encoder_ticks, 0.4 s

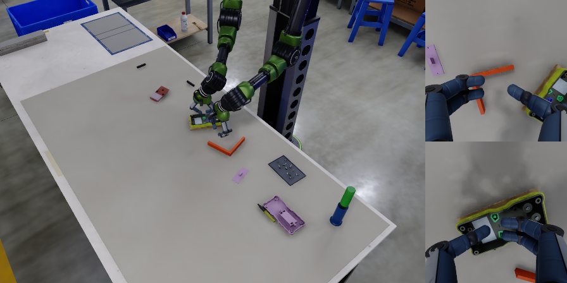R joints -40 22 50 -40 -75 -87, 487 41 806, -8 -3 -100, -73 68 4, 16, tips 0 -17 130, 12 15 131, -12 15 130. L joints 10 8 79 40 -87 73, 544 235 866, 18 3 -98, -1 -100 -3, 34, tips 0 26 130, 12 -25 130, -12 -25 131. Torso joints 767. Base. Camera 1230 1131 1995, -41 -56 -73, -81 59 0
1589,2297,2614,1596,1193,1063,16,0,-17,130,12,15,131,-12,15,130,2166,2141,2947,2498,1061,2881,34,0,26,130,12,-25,130,-12,-25,131,767,0,0,2048

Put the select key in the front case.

1589,2297,2614,1596,1193,1063,119,0,-72,147,12,70,148,-12,69,148,2166,2141,2947,2497,1061,2881,34,0,26,130,12,-25,130,-12,-25,130,767,0,0,2048
